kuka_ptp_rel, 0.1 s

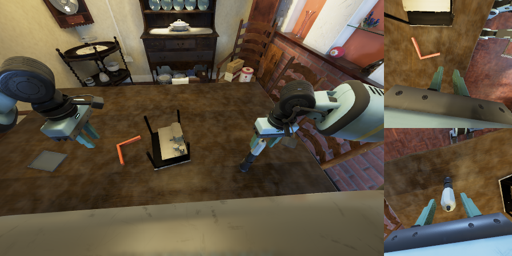R joints 98 63 -84 123 -94 91 -120, 389 -283 224, -1 0 -100, 0 100 0, 60. L joints 106 64 -80 121 94 -97 147, 399 301 291, 0 0 -100, -100 0 0, 24. Torso joints 475. Base. Camera 143 -5 632, 64 -4 -77, -6 -100 0

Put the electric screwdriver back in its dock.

R: PTP_REL {A1 1.51, A2 -0.13, A3 1.37, A4 -0.09, A5 2.06, A6 1.90, A7 0.12}
